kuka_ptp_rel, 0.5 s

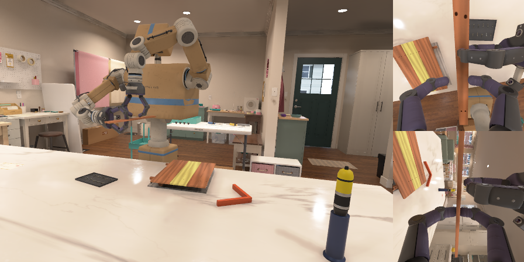R joints 56 11 -67 71 -26 29 46, 436 129 260, 0 100 0, 0 0 100, 1, tips 0 -10 129, 0 7 130. L joints 132 7 -125 99 -55 36 -89, 389 128 267, 0 0 -100, 0 -100 0, 33, tips 0 25 130, 0 -24 130. Torso joints 504. Base. Camera 1213 776 378, -91 -39 -16, -40 91 4

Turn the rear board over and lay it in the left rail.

R: PTP_REL {A1 -0.02, A2 -0.04, A3 -0.05, A4 -0.18, A5 0.02, A6 0.13, A7 -0.07}
R: GRIP(0.3)
L: PTP_REL {A1 2.95, A2 12.56, A3 -2.11, A4 2.10, A5 -7.66, A6 0.55, A7 -13.74}
L: GRIP(32.9)
